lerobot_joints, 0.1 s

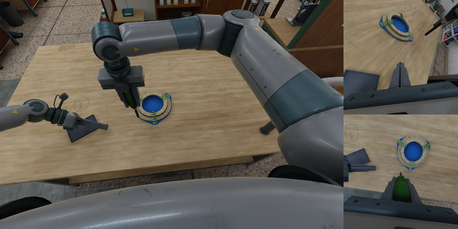R joints 84 3 -87 106 -97 94 -78, 467 109 229, 2 1 -100, 0 -100 -1, 34. L joints 64 69 -101 104 -53 40 -34, 464 282 59, 0 -72 -70, -59 -56 58, 2. Torso joints 757. Camera 122 -4 705, 50 -6 -86, -11 -99 0
{"right_j1.pos": 83.6, "right_j2.pos": 3.0, "right_j3.pos": -86.6, "right_j4.pos": 105.6, "right_j5.pos": -96.5, "right_j6.pos": 94.5, "right_j7.pos": -78.0, "right_grip.pos": 26, "left_j1.pos": 64.0, "left_j2.pos": 69.3, "left_j3.pos": -101.1, "left_j4.pos": 104.3, "left_j5.pos": -52.9, "left_j6.pos": 39.6, "left_j7.pos": -34.4, "left_grip.pos": 1, "t1.pos": 756.8}

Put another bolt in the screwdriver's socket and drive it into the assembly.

{"right_j1.pos": 83.7, "right_j2.pos": 3.0, "right_j3.pos": -86.6, "right_j4.pos": 105.6, "right_j5.pos": -96.4, "right_j6.pos": 94.6, "right_j7.pos": -78.0, "right_grip.pos": 18, "left_j1.pos": 52.2, "left_j2.pos": 67.1, "left_j3.pos": -90.6, "left_j4.pos": 101.0, "left_j5.pos": -38.6, "left_j6.pos": 41.1, "left_j7.pos": -65.3, "left_grip.pos": 0, "t1.pos": 756.9}
